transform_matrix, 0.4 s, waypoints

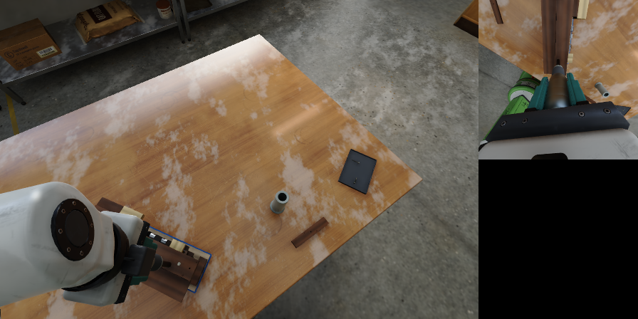R 552 338 319, 1 1 -100, 96 -29 1, 34. Base. Head -8 62. Camera 505 186 711, 47 -7 -88, -14 -99 0
matrix: 0.291 0.957 0.010 0.552 0.957 -0.291 0.010 0.338 0.012 0.007 -1.000 0.319; gripper: 0.034
base: 0.000 0.000 0.000
head: -0.141 1.081

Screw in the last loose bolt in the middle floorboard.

matrix: 0.291 0.957 0.005 0.552 0.957 -0.291 0.012 0.338 0.012 0.001 -1.000 0.328; gripper: 0.000
